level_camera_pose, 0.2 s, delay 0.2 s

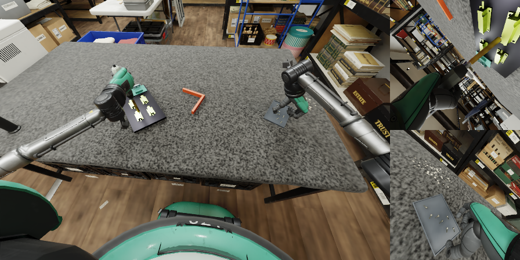R 386 467 393, -17 98 2, 98 18 -10, 40, tips 15 9 116, 15 84 117, 7 44 74, -10 40 66, -21 39 59. L -322 320 463, -76 7 65, -65 -14 -75, 0, tips 34 -64 103, 20 -39 66, 5 -38 66, -9 -34 62, -22 -32 60. Base. Camera 509, -1 83 55, 100 1 0
R596617348483598502598518490040t500500500i500500500m500500500r500500500l500500500 L419580366424507565435486425000t500500500i500500500m500500500r500500500l500500500 B500500500

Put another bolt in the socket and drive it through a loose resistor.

R596617348483598502598517490039 Lt500499499i502492492m500493492r500493492l500493489
